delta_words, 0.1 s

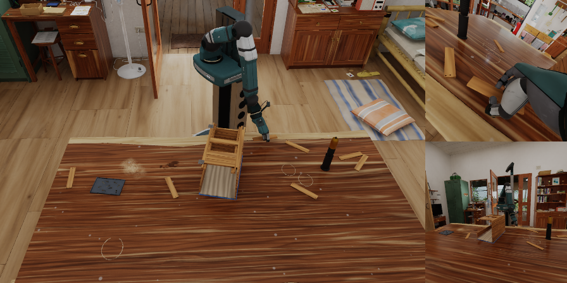R 306 1238 1327, 28 96 5, 18 0 -98, 13, tips 17 26 107, 18 63 108, 6 45 63. Base. Camera 1282, 1 69 73, 100 -1 0

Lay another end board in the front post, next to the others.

R left 19 up 40 near 11 cw 3 close 13t499503498i501493497m500500500 B500500500
